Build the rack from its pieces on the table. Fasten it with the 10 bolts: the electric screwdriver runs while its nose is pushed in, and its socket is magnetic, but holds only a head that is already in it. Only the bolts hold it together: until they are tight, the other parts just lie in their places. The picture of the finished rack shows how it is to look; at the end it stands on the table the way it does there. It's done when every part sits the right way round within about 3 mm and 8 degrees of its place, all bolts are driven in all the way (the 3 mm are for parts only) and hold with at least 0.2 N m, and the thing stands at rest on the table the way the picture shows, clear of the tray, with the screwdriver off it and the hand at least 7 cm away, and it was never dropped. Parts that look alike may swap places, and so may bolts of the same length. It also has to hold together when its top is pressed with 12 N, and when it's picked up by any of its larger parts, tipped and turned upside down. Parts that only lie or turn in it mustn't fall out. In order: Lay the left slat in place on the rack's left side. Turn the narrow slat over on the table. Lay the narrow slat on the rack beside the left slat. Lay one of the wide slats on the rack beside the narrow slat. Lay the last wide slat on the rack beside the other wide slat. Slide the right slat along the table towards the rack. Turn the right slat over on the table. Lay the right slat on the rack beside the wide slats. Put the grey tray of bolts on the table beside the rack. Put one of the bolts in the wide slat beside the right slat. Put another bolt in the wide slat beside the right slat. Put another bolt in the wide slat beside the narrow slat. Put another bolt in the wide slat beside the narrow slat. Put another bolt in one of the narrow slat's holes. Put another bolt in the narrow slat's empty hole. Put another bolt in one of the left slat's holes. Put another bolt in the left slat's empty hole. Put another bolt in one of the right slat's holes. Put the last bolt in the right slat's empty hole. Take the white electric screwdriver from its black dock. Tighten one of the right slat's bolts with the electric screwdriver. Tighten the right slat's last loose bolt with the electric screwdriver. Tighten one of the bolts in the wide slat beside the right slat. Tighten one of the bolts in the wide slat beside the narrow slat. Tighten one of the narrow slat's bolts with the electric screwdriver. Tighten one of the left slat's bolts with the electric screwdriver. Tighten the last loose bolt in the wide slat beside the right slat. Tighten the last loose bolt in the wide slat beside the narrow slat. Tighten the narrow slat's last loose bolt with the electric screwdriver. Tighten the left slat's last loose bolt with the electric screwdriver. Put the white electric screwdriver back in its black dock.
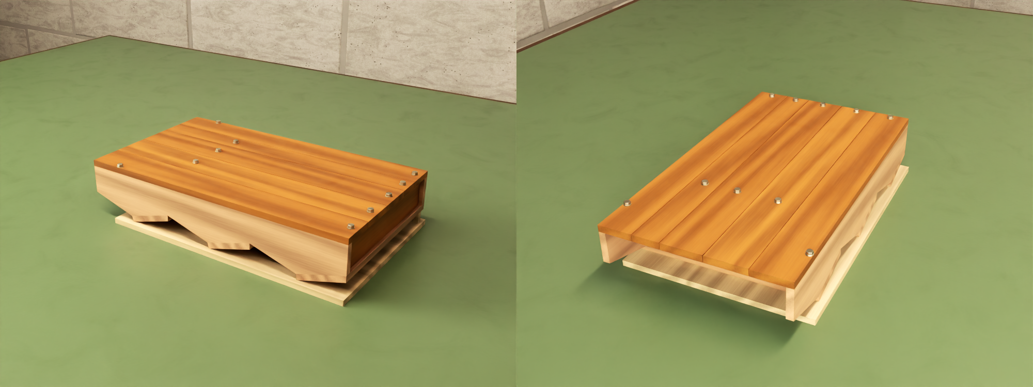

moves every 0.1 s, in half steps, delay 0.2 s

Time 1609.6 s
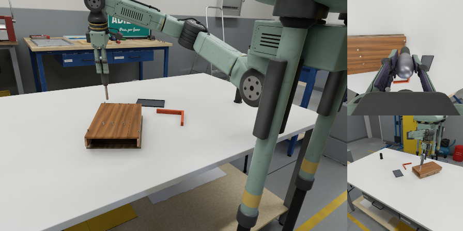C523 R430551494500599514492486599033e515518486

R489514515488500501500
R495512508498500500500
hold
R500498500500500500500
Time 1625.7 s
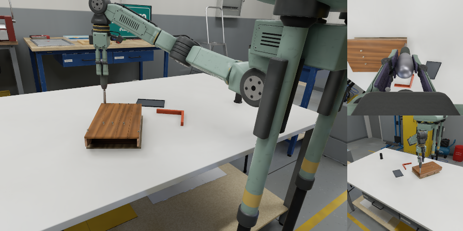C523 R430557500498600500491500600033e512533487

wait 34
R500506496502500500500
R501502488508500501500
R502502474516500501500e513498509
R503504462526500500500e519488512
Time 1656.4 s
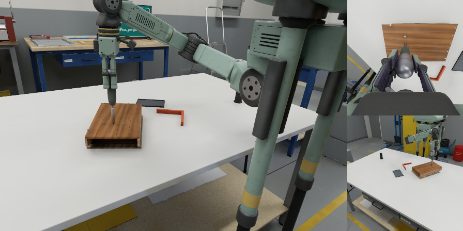C523 R450555450500600500492500600033e520531493

hold
hold
hold
hold
hold
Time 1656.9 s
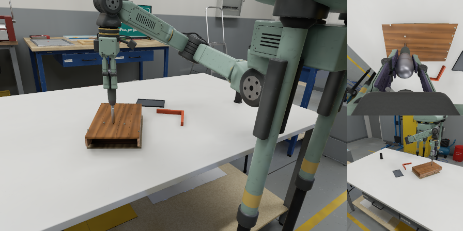C523 R450555450499600500492500600033e520531493

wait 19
R500502500
R500506500
R500508500
hold
R500506500
hold
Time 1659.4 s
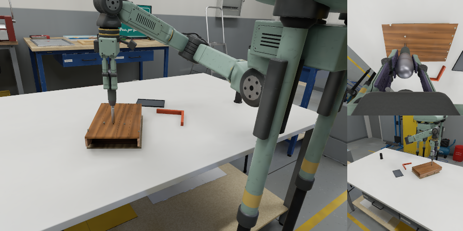C523 R450556450499600500492500600033e520531493

hold
R500506502
hold
hold
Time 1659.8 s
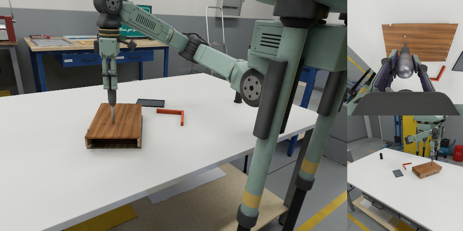C523 R450556450499600500492500600033e520532493

R500506500
hold
R500508500
hold
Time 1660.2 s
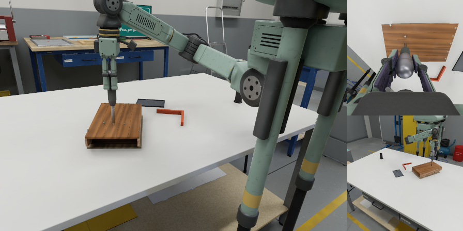C523 R450556450499600500492500600033e521532493

hold
hold
hold
hold
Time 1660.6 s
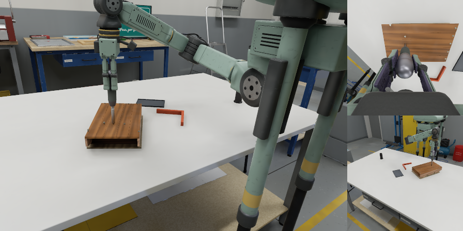C523 R450556450499600500492500600033e521532493

hold
R500506500
hold
hold
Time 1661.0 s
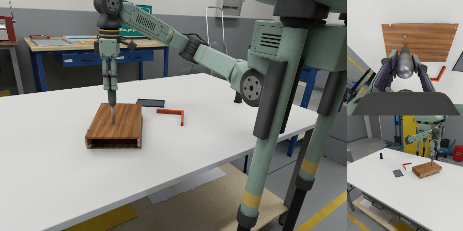C523 R450556450499600500492500600033e521532493

R500506500
hold
R500508500
hold
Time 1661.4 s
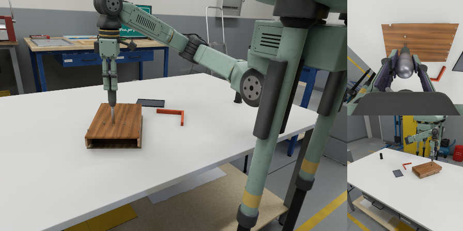C523 R450556450499600500492500600033e521532493

hold
hold
hold
hold
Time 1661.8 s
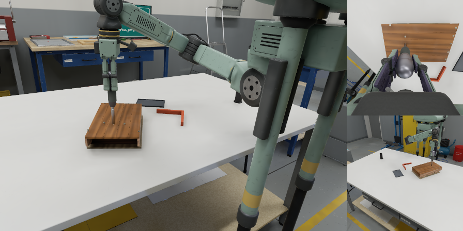C523 R450557450499600500492500600033e521532493

hold
R500506502
hold
R500506500
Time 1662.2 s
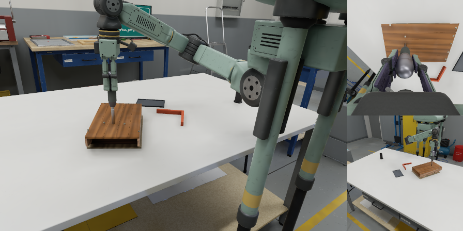C523 R450557450499600500491500600033e521532494

R500506500
hold
hold
R500506500
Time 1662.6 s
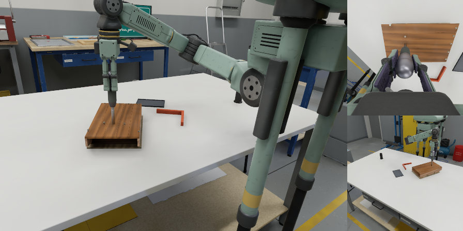C523 R450557450499600500492500600033e521532494

hold
R500506500
hold
R500506500
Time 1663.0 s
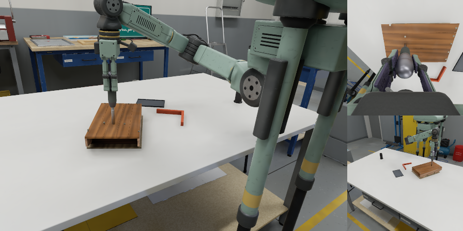C523 R450557450499600500491500600033e521532494

hold
R500508500
hold
hold
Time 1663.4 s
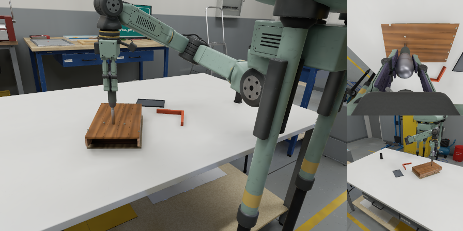C523 R450557450499600500491500600033e521533494

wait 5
Re488532497
hold
hold
hold
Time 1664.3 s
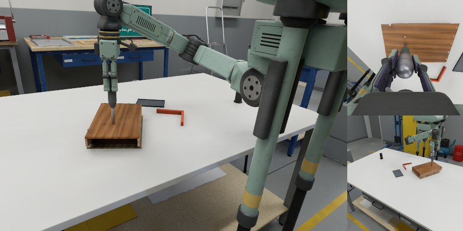C523 R450557450499600500491500600033e519536493

hold
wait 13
R498502500
hold
hold
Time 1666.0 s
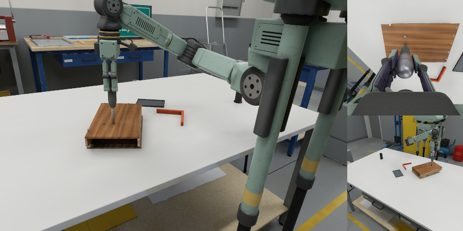C523 R450557450499600500492500600033e519536493

R500504498502500500500
R503500490508500501500e500480498
R504498478516502501500e497458494
R503500462526500502500e489436483
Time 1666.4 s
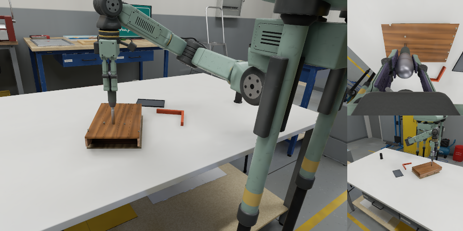C523 R450557449499600501491499600033e519534493

R504504454532500503500e481426470
R502506452534500503500e475422462
R504508456532500503500e474424456
R504512456532500503500e470430449
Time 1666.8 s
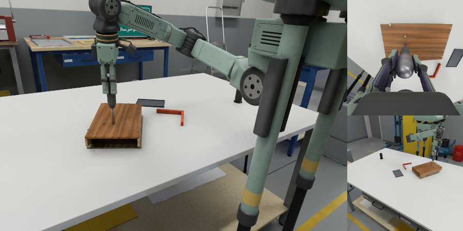C523 R451557442497598521492479597033e515520487

R503508462526500502500
R502498476516500501500
R499486492
R496476504494500499500
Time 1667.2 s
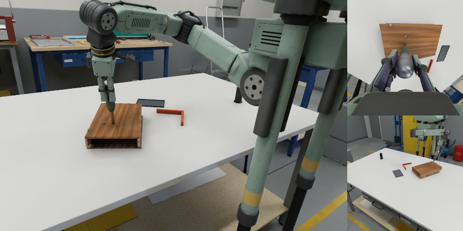C523 R451560433496591541492458591033e510510478

R489472515486500499500
R479470530476500498500e522504522
R470474540470500497500e532492525
R466478547468500497500e532494523
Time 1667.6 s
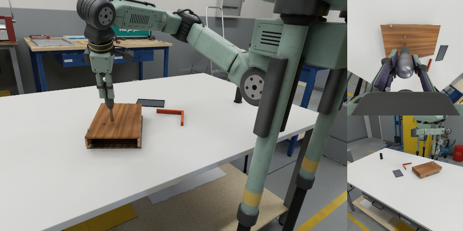C523 R450555435496593536492464593033e512510481

R466482547468500497500
R468490543466500499500
R475500534470500499500
R486510523482500498500
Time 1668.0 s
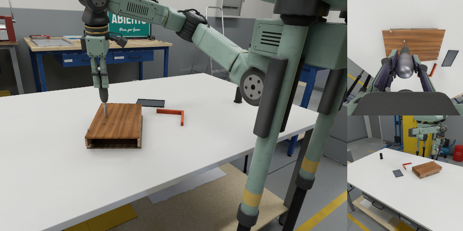C523 R443551444499599512491488599033e517513486

R493512509492500499500
R498508504
hold
hold
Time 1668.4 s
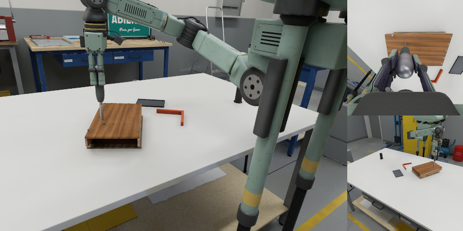C523 R440553449500600499492501600033e518517488

hold
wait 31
R502500500
R506504501
R508506503
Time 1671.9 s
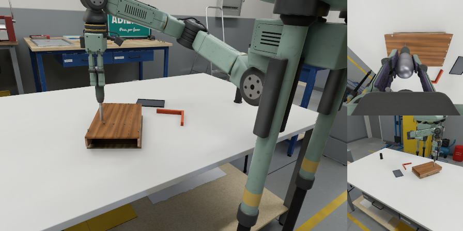C523 R440553449500600500491500600033e518517488

R508506505498500500500
R506506503
R504506500
R502506500
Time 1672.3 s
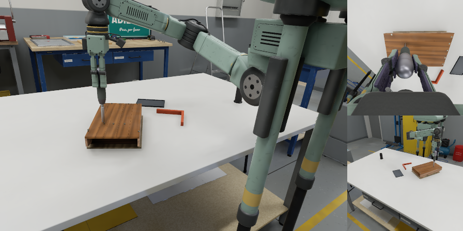C523 R441555449499600499491501600033e519519490

R500508500
R500510500
hold
hold
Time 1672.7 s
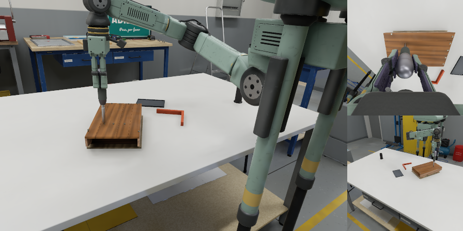C523 R442555449500600499491501600033e519519490

hold
hold
R500500500
hold
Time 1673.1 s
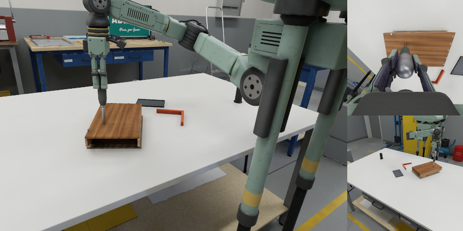C523 R442556449500600499491501600033e519519490

hold
hold
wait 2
Re458608494
hold
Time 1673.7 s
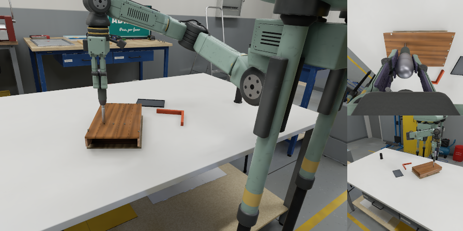C523 R442555449500600499491501600033e519519490

hold
hold
hold
hold
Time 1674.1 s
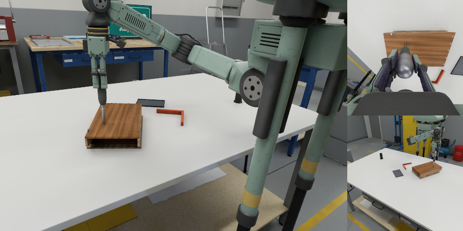C523 R442555449499600499491501600033e514532489

hold
hold
hold
hold
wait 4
